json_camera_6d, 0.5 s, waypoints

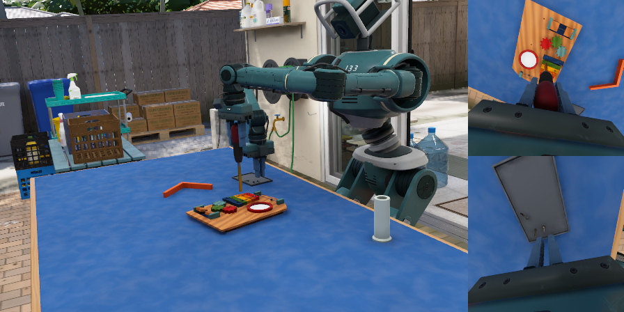R 97 66 1767, 7 97 23, 90 -16 40, 10. L 10 -43 1465, 7 97 24, -68 -13 72, 34. Base. Camera 520, -7 -97 -23
{"right": {"position": [0.097, 0.066, 1.767], "rotation": [-0.429, -0.179, 0.885, 0.901, -0.161, 0.403], "gripper": 0.010}, "left": {"position": [0.010, -0.043, 1.465], "rotation": [-0.728, 0.216, -0.651, -0.682, -0.129, 0.720], "gripper": 0.034}, "base": [0.000, 0.000, 0.000]}

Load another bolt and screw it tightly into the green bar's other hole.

{"right": {"position": [0.093, 0.071, 1.774], "rotation": [-0.432, -0.175, 0.885, 0.899, -0.162, 0.407], "gripper": 0.007}, "left": {"position": [0.010, -0.045, 1.464], "rotation": [-0.726, 0.216, -0.653, -0.684, -0.131, 0.717], "gripper": 0.000}, "base": [0.000, -0.001, 0.000]}
